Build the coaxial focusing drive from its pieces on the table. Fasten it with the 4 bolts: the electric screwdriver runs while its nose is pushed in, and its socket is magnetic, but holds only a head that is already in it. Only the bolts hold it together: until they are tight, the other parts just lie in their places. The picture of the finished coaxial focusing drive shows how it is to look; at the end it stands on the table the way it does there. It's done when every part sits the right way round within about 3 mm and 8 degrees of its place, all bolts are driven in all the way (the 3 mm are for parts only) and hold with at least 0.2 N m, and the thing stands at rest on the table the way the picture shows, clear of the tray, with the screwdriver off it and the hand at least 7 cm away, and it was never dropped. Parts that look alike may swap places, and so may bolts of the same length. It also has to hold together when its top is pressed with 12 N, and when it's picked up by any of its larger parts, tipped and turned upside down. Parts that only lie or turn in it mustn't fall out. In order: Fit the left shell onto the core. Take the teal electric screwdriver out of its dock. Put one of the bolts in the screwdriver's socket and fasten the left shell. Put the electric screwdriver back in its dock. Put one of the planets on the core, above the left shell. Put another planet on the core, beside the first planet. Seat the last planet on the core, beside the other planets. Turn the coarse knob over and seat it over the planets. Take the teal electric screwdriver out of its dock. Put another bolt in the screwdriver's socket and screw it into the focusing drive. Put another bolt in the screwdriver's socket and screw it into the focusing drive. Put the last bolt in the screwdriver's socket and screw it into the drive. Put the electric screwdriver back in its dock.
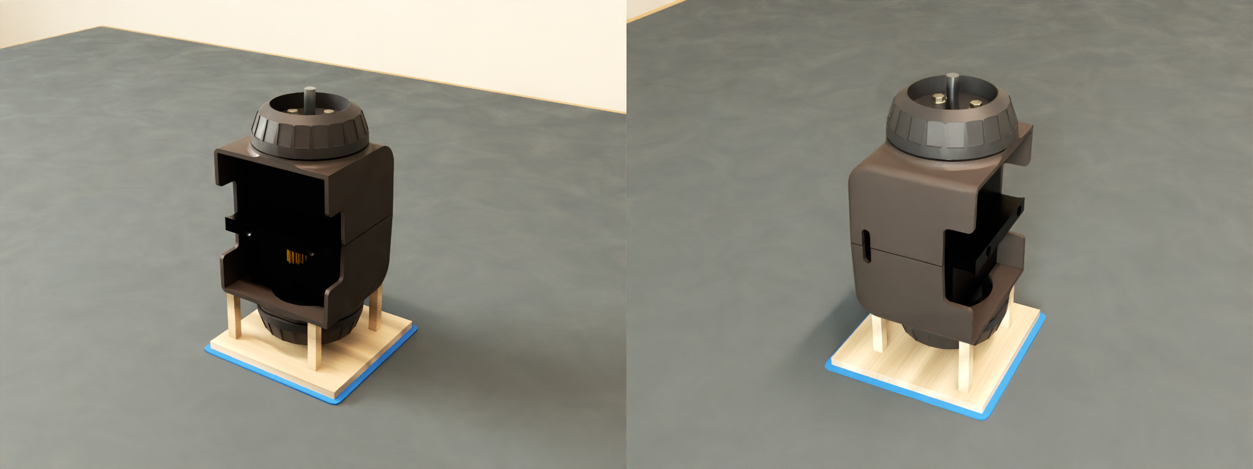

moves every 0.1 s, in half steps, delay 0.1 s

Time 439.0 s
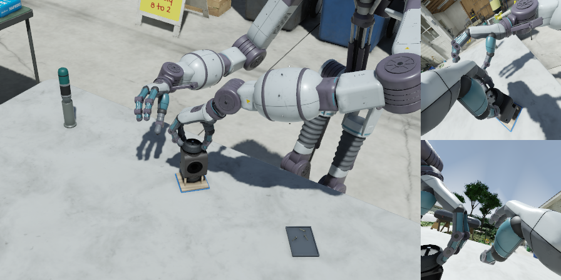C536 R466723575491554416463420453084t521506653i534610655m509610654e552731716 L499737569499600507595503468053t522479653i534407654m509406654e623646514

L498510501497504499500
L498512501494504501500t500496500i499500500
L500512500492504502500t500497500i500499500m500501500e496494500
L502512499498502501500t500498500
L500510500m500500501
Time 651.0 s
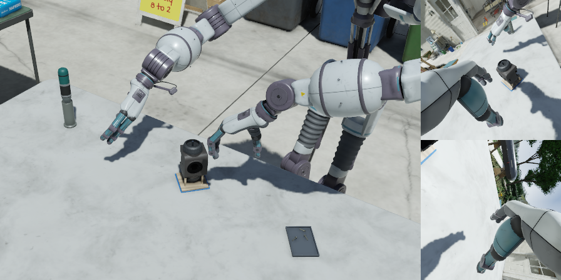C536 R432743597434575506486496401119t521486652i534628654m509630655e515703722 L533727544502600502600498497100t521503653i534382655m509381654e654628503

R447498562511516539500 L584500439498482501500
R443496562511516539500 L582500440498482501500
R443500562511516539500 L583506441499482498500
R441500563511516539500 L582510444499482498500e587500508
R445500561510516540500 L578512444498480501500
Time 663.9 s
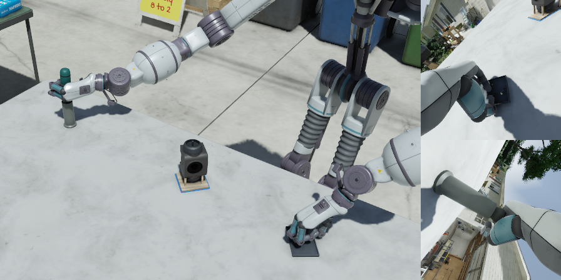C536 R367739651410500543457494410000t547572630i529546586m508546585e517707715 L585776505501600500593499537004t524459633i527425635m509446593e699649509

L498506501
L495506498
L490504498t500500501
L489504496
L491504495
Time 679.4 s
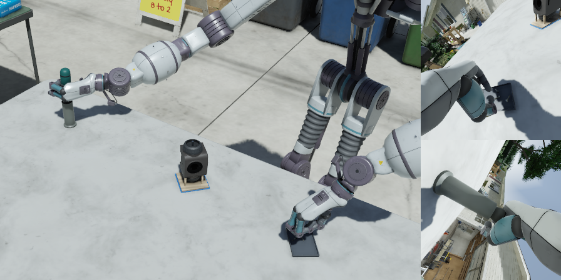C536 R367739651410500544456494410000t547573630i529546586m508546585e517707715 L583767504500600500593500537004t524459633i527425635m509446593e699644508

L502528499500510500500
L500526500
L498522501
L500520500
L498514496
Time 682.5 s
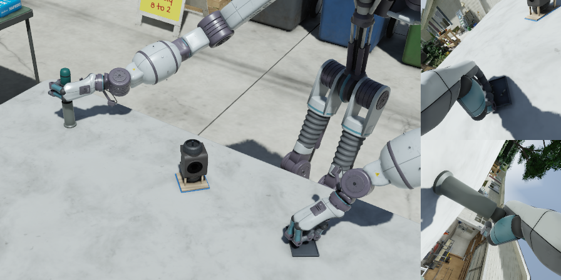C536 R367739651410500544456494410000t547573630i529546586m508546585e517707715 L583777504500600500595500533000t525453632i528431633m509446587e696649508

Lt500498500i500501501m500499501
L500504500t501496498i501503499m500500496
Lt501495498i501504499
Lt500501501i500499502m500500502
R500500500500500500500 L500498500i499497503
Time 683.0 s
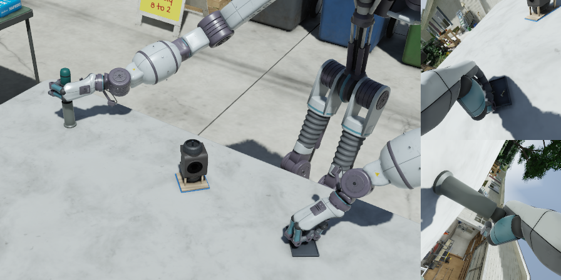C536 R367739651410500544456494410000t547573630i529546586m508546585e517707715 L583777504500600500595500533000t525452631i528432633m509446589e696649508

Li498496503
Rm500507486 Li499496503
Li499497502
Ri501508486 Li499496502
hold
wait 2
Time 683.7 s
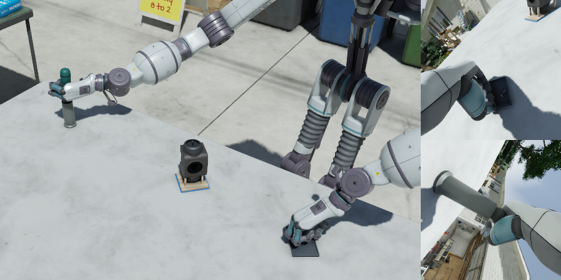C536 R367739651410500544456494410000t547573630i529546586m507546585e517707715 L583776504500600500595500533000t524454633i527429635m509446593e696649508

hold
Rm501507486 L500504500t500498500i500500501
L502506499t500495500i501504500
L502510499500502500500i501505500
Lt500496500
Ri502508486 Lt500499499i500501500m500500499
Lt500498498i500502499m500500497
Lm500501496
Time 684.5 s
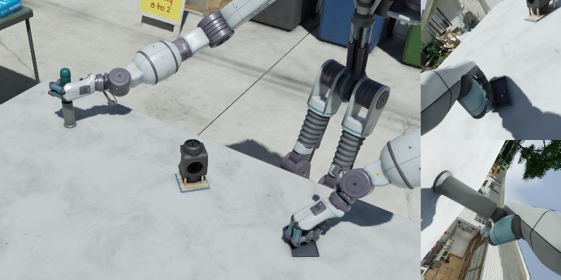C536 R367739652410500544456494410000t547573630i529546586m508546585e517707715 L583776504500600500595500532000t524450633i528433635m509446593e696649508

L503504501m500500496
L504500500t500497499m500500496
Ri501509486 L502492499m500500497
L500484500m500500497
L497480499
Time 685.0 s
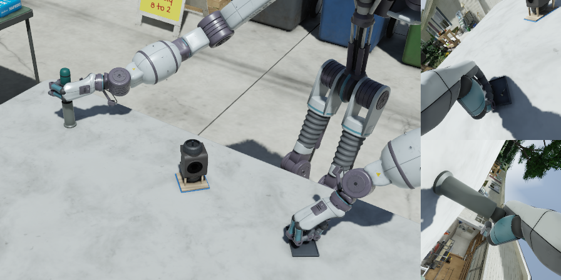C536 R367739652410501544456494410000t547573630i530546586m508546585e517707715 L584776504500600500595500532000t524450633i528433635m509446587e697649508

L500480500i501503499m500499498
L500480500m500499498
L500478500t501497498i501504498m500499497
Rm500507486 L500486500t501496498m500500497
Li500504498m500500497
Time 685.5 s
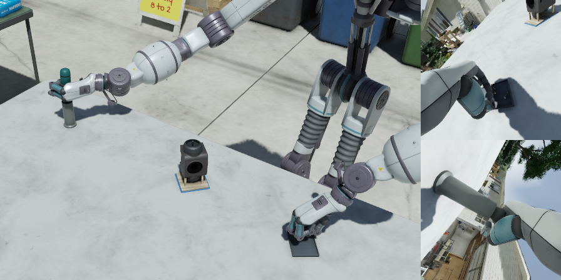C536 R367739651410500544456494410000t547573630i529546586m508546585e517707715 L583771504500600500595500532000t524450633i528434635m509445583e698645508

Ri501509486
L500500500m500499498
hold
hold
hold
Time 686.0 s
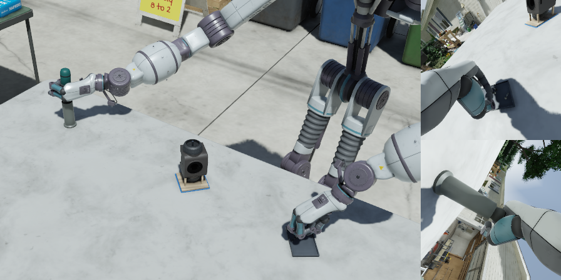C536 R367739651410500544456494410000t547573630i529546586m507546585e517707715 L583770504500600500595500532000t524450633i528434635m509444579e698645508

hold
hold
hold
hold
hold
Rm501507487
Ri501509486
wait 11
Rm500507487
hold
hold
hold
R500494500 L500498500i501504498
R500474500 L500486500
R499448498 L498474501
R499416498 L496466500501498502500
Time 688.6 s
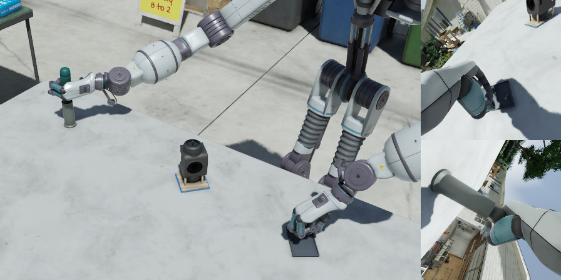C536 R367736651410500544456494410000t547573630i529546586m507546585e518707716 L583768504500600500595500532000t524450633i528434635m509444579e699645508

R499402498 L495468503
R496396502m501507487 L487460506503496501500
R498396501e479468536 L477446508504496500500e496472495
R512402488499498498500 L471436509504494500500
R528412474499496498500i501509488 L467430511504494500500
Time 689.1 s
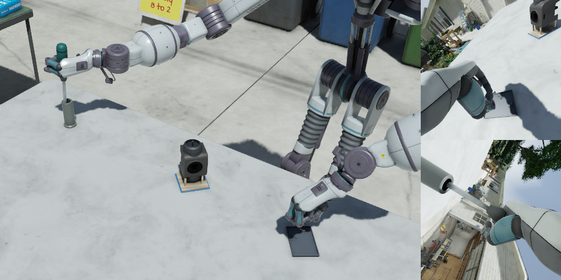C536 R367712651410499544456494410000t547573630i529547585m508546584e515703723 L579757505499600502594500534000t524450633i528434635m509444579e700640507

R551442452499490498500m500507489 L468428513504492500500
R567468440499486498500 L468424513505494502500e496472495
R577484433497482499500 L469428510505494502500
R577492433498484501500 L471436509505494502500
R579498432500484500500e510508513 L471450509505494502500
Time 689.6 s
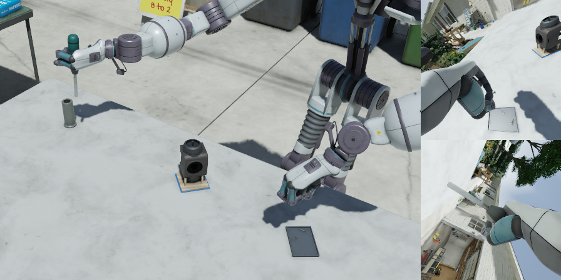C536 R382701637406500533467494406000t547573630i529547585m508546584e515701730 L571739508498600506592500540000t524450633i528434635m509444579e700633506

R578500431499484498500 L471460509505494502500
R578496431499484498500m500508489 L470470507508496503500
R575494430499484498500 L471478509509496505500
R576492431499484498500m500508490 L470486507514494507500
R577492433499482498500 L468490508519492509500e485498496
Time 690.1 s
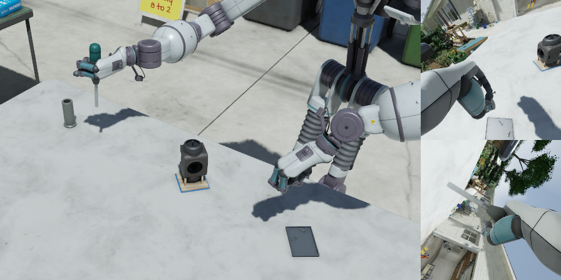C536 R401700619402499520480494402000t547573630i529547585m508546584e518704731 L564730511494599512590500544000t524450633i528434635m509444579e697631506

R578494435499482498500 L470494507521492512500
R573492435500484500500e497500495 L472498506521492512500
R573492433501484497500 L470500507520492510500
R572492431501484497500 L467500509521492512500
R573496429499482498500 L467502511521492512500
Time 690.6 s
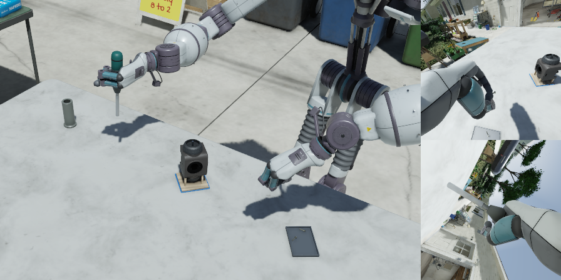C536 R420699602400500506494495400000t547573630i529547585m508546584e519705730 L555729514484594529587499550000t524450633i528434635m509444579e693632505

R573498429499482498500 L475504512518492511500
R573492429499484498500 L477500508518494511500e486504498
R571486429499484498500 L478502506518494511500
R570492428501482497500 L477502507521496512500
R568498428501482497500 L477506508523496516500
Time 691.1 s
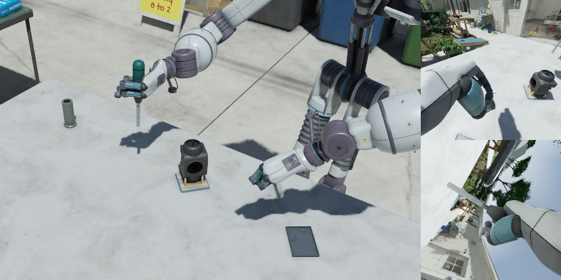C536 R438697583400499491509494401000t547573630i529547585m508546584e520708723 L548729517474586543584498555000t524450633i528434635m509444579e689634504

R568496428501482497500e496500467 L475504507525494517500
R572496431499484498500 L475508507525494517500
R571496434499484498500e496498467 L472504506525494517500
R570500437501484497500 L477508507525494517500
R564494439501484497500 L477506507524494518500e518592520
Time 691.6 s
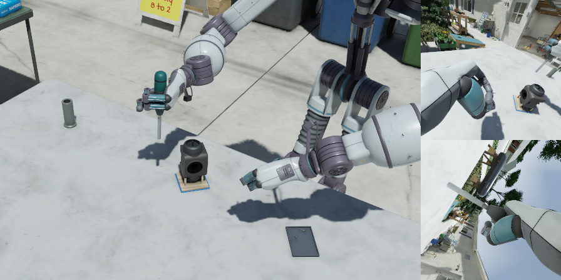C536 R456697564403500478522495403000t547573630i529547585m508546584e521710714 L541730520461570560582496557000t524450633i528434635m509444579e686641505

R566494438501484497500 L477508507524494518500e513590523
R568496437501484497500 L474508510525494517500
R567492436499484498500 L475508507525494517500
R569492435501482497500 L476508509524494518500
R571494434501482497500 L477514508521494517500
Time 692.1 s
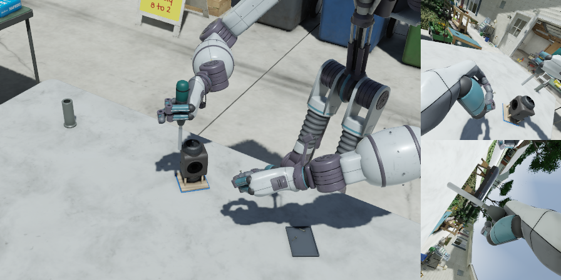C536 R473696548406500465535495407000t547573630i529547585m508546584e520711705 L534731522450551570580495560000t524450633i528434635m509444579e688663511

R574492432501482497500 L476516509522496518500
R578500431501484497500 L474518510525496519500e491612561
R567500440501486497500 L475526512526496519500e485622573
R550496455499488498500i501509489 L474526510527496520500
R528498476501492497500 L473530513527496520500e468614583
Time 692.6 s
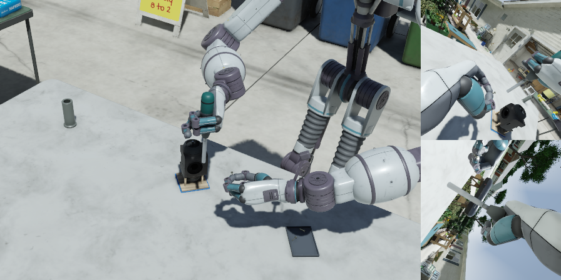C536 R491695531412500453547495412000t547573630i529547585m508546584e522711692 L527734524442527577579495561000t524450633i528435634m509444579e687689523

L472528515527496520500e463606586
L474524514525496519500e459596587
L475524514524496518500e456584585
L476522515521496517500e453570579
L476518515519496513500e452558573
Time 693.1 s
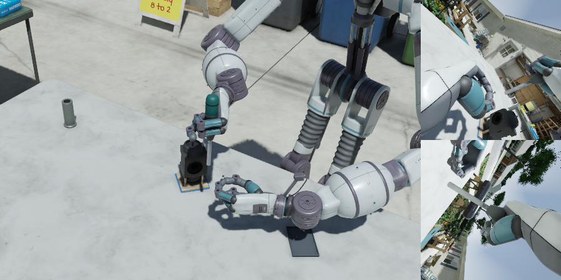C536 R493695529413500450549495413000t547573630i529547585m508546584e522711690 L521740527437501578578494562000t524450633i528435634m509444579e677713544

L475512516517498512500e453548566
L473510522514498511500
Ri501508488 L468504530510498507500
L465492534
L469486532
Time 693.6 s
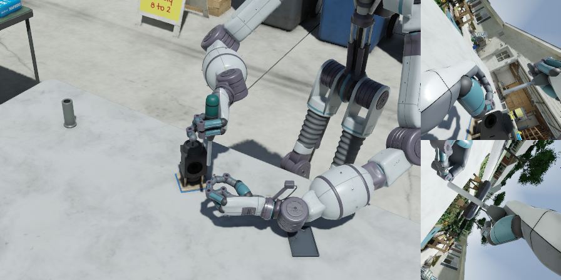C536 R493695529413500450549495413000t547573630i529547585m508546584e522711690 L513741532437486576577493563000t524450633i528435634m509444579e667724558

L479490530
L486492518
hold
hold
hold
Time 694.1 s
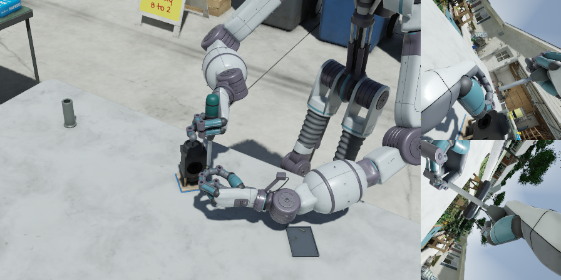C536 R493695529413500450549495413000t547573630i529547585m508546584e522711690 L509739537437486576577493563000t524450633i528435634m509444579e664725560

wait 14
Rm500508491
hold
hold
hold
Rm501508490
hold
Lt501496499
hold
Rm500508490
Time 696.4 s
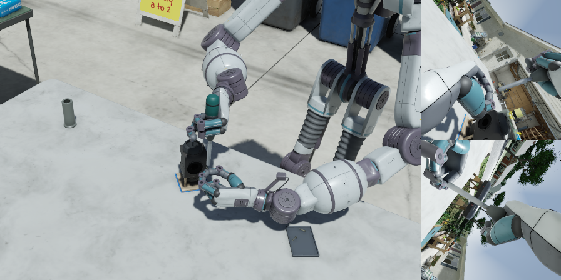C536 R493695529413500450549495413000t547573630i529547585m508547584e522711690 L509739537437486576577493563000t524450633i528435634m509444579e664725560

hold
Lt501498499i500502499m500501501
Lm500501503
hold
Rm500507489 Lm500500503
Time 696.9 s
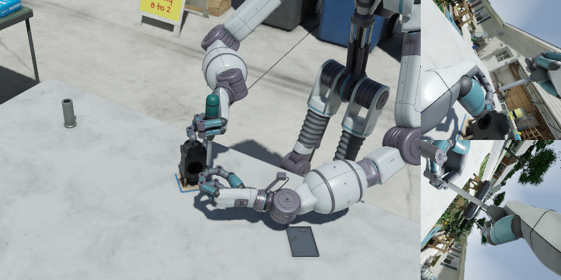C536 R493695529413500450549495413000t547573630i529547585m508547584e522711690 L509739537437486576577493563000t525449633i528434635m509445581e664725560

hold
hold
Lm500500501
hold
Rm500508490
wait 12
L500498500498500501500
L501496497496500500500
L504492494493500499500
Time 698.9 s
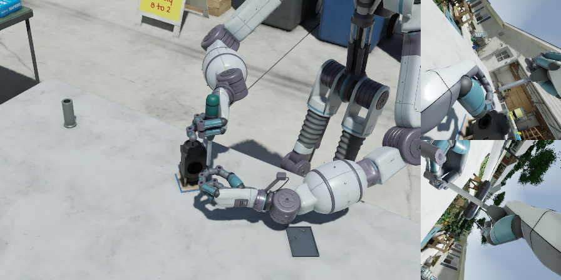C536 R493695529413500450549495413000t547573630i529547585m508547584e522711690 L509739537437486576577494563000t525449633i528434635m509445584e664725560

L506490493491500500500
L504490494491500500500
L503494496
L502498499498500501500
hold
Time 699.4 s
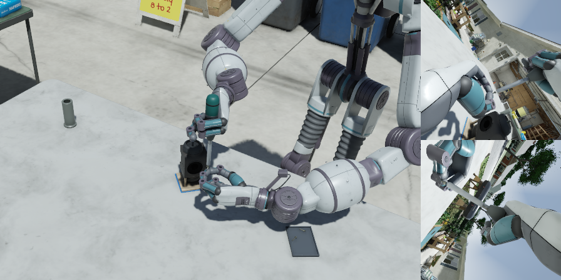C536 R493695529413500450550495413000t547573630i529547585m508547584e522711690 L510737535436491577577497564000t525449633i528434635m509445584e665724558

hold
hold
L500498500
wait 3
Lt500498499
hold
hold
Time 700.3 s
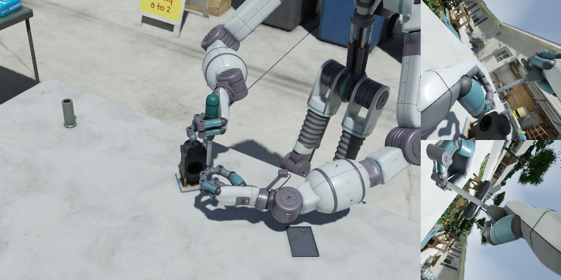C536 R493695529413500450549495413000t547573630i529547585m508547584e522711690 L510738536437491577577498564000t525449633i528434635m509445584e665724558

hold
hold
Ri500508487
hold
hold
Ri501508488
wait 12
Ri502508488
hold
hold
Rm501508491
hold
Ri501508488
hold
Rm500508490
hold
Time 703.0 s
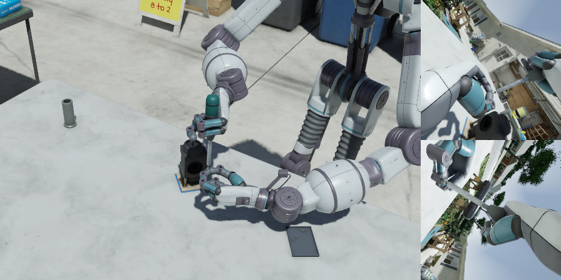C536 R493695529413500450549495413000t547573630i530547584m508547584e522711690 L510738536437491577577498564000t525449633i528434635m509445584e665724558

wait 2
L500498500
Rm500508490 L500494500
Ri500508489
L500494500
L500496500
Rm500508490 L500494500
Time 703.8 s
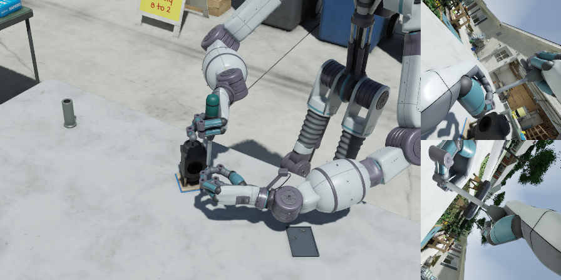C536 R493695529413500450550495413000t547573630i529547584m508547584e522711690 L510737536436491577577498564000t525449633i528434635m509445584e666724558

L500494500
L500494500
Ri501508489 L500492500
L500492500
L500492500t501497498i501503498
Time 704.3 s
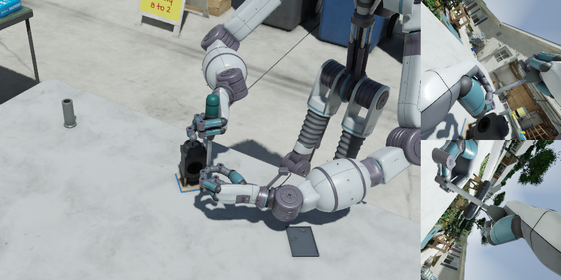C536 R493695529413501450550495413000t547573630i529547584m508547584e522711690 L510735535437491577577498564000t524449633i528435634m509445584e666724557

L501496502t501496498i501503499m500500499
L503494501t501495498m500500498
L503494501i500504499m500500497
L501490502t500495497i500504498m500499497
L499490503
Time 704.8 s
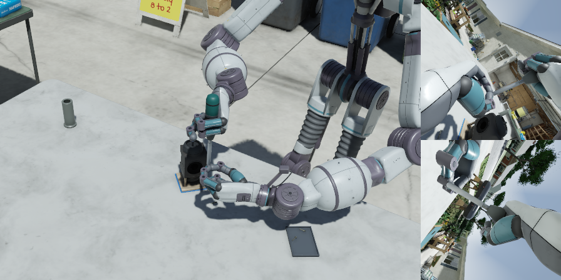C536 R493695529413501450550495413000t547573630i529547584m508547584e521711690 L510734535436491577577498564000t524449633i528435635m509445581e667723557

Ri502508489 L500488500t501495497m500500499
R502502499500500500500 L500488500
Lm500500499
hold
Lt500497498i500502499m500500501
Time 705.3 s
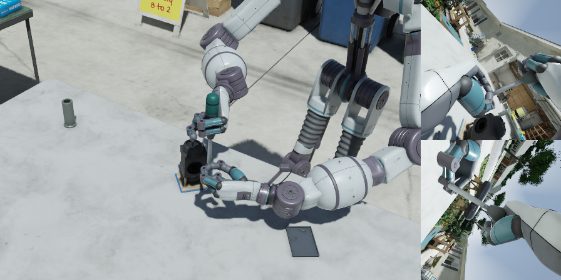C536 R493695528413502450550495413000t547573630i530547584m507547584e520710690 L510733536437491577577498564000t524448633i528435635m509444579e667723556

Lm500501503
R501504502
Ri501508489 L500500500m500501503
L499504498
R501506502 L499508498
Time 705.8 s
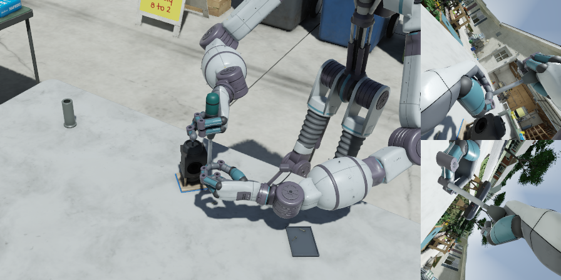C536 R493694528413502450550495413000t547574629i529547584m508547583e520710690 L510733536437491577577498564000t524448633i528435635m509446583e667723556

L499506498
L500502500t501496498i501503499
Li501504499m500499499
Lt501495497i501504498m500499498
Lm500499497
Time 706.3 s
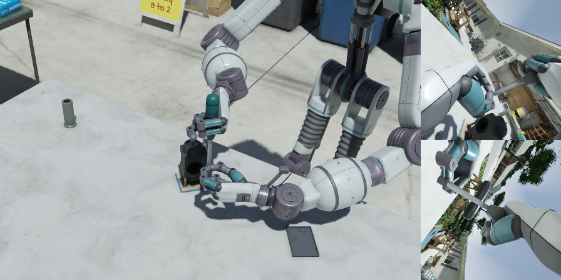C536 R493695529413501450550495413000t547574629i529547584m508547583e521710690 L510734535437491577577498564000t524449633i528435635m509445583e666724557

Lt500495497i500503498
hold
Lt501495497i501504498
hold
Lm500500499
L500502500t500496498i500503499
L502504499t500497498i500502499m500500501
L502508499
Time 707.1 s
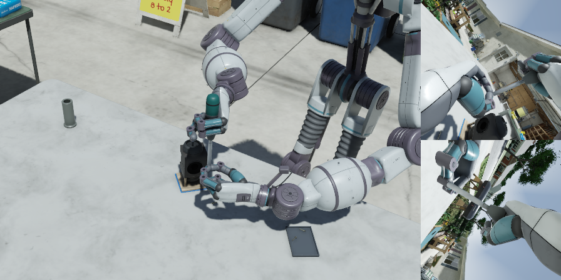C536 R493695529413501450550495413000t547574629i529547584m508547583e521710690 L510734535437491577577498564000t524449633i528435635m509444580e666724557

L502512499t500498499i500501500m500501503
L500512500m500501503
L500510500m500501503
Lm500500502
Ri500508489 Lm500500502
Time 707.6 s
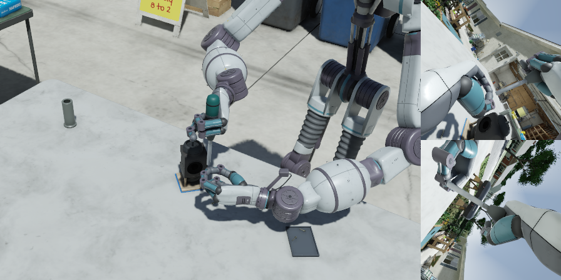C536 R493695529413500450550495413000t547574629i529547584m508547583e522711690 L510736535437491577577498564000t524449634i528435635m509446583e666724558

L501502502m500500502
Rt499504498 Lm500500502
Ri501508489
Lm500500501
hold
Lm500500501
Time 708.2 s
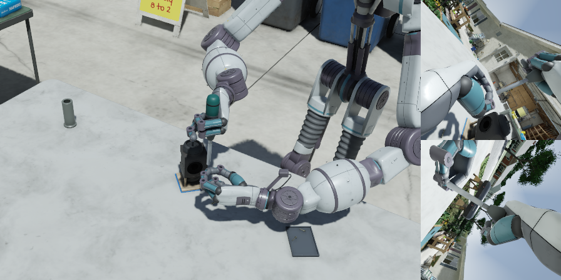C536 R493695529413500450550495413000t547574629i529547584m508547583e522711690 L510737535437491577577498564000t524449634i528435635m509446587e665724558

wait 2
L500496500t501496498i501503499m500500499
L500494500i501503498m500500497
L500490500m500500496
L501490502e507494490
L501490502t501495497i500503498m500499497
L500492500i500504498
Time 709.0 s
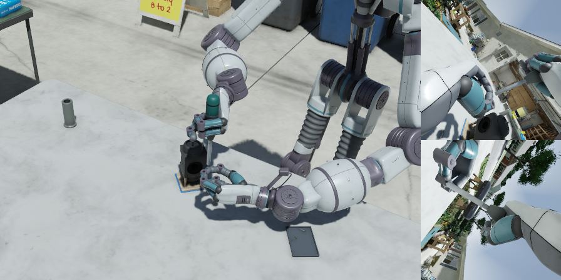C536 R493695529413500450550495413000t547574629i529547584m508547583e522711690 L510735535436491577577498564000t524449633i528435635m509446583e666724557

Ri502508489 L500494500502500495500m500499498
L503494501502500490500m500500498
L503496501502500486500
Ri501508489 L501496502503498483500
L500496500503498483500
